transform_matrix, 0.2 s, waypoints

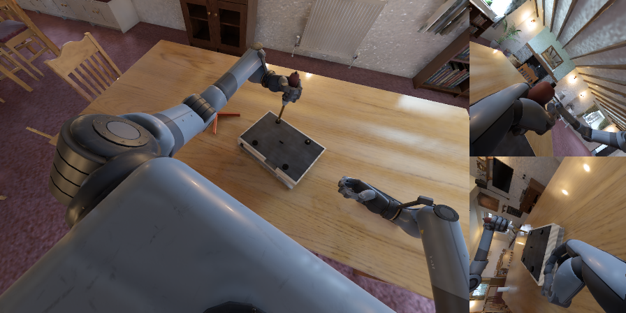R 446 -168 110, -48 88 3, 75 43 -49, 0, tips 18 39 107, 24 50 108, 6 44 72, -13 41 65. L 571 114 259, -77 -64 2, -64 77 -1, 0, tips 38 -57 105, 24 -36 71, 6 -35 70, -12 -32 65. Base. Head 35 62. Camera 104 37 650, 38 27 -88, 57 -82 0
right matrix: 0.445 0.754 -0.482 0.446 0.215 0.433 0.876 -0.168 0.869 -0.493 0.031 0.110; gripper: 0.000; thumb: 0.018 0.039 0.107; index: 0.024 0.050 0.108; middle: 0.006 0.044 0.072; ring: -0.013 0.041 0.065
left matrix: 0.007 -0.643 -0.766 0.571 0.019 0.766 -0.643 0.114 1.000 -0.010 0.018 0.259; gripper: 0.000; thumb: 0.038 -0.057 0.105; index: 0.024 -0.036 0.071; middle: 0.006 -0.035 0.070; ring: -0.012 -0.032 0.065
base: 0.000 0.000 0.000
head: 0.611 1.086

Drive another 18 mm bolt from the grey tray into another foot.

right matrix: 0.449 0.753 -0.482 0.445 0.209 0.436 0.875 -0.168 0.869 -0.494 0.038 0.110; index: 0.024 0.049 0.108
left matrix: 0.005 -0.642 -0.767 0.571 0.022 0.767 -0.641 0.111 1.000 -0.013 0.018 0.261; thumb: 0.037 -0.060 0.104; index: 0.025 -0.045 0.056; middle: 0.007 -0.044 0.057; ring: -0.013 -0.041 0.055
head: 0.609 1.086
